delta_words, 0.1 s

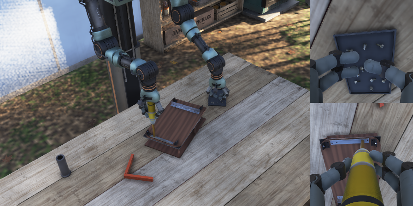R -94 1037 1200, 0 100 0, -87 1 50, 24, tips 0 -21 145, 12 20 146, -12 21 146. L 249 1223 1522, 9 99 6, -95 6 32, 6, tips 0 12 130, 12 -11 131, -12 -11 131. Base. Camera 2012, -5 63 78, 100 8 0

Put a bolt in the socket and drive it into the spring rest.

R left 1 down 9 away 2 tipaway 1 close 15t500523489i500480493m500480492 L near 1 tipaway 0 close 1t500499500i500501500m500500500 B500500500
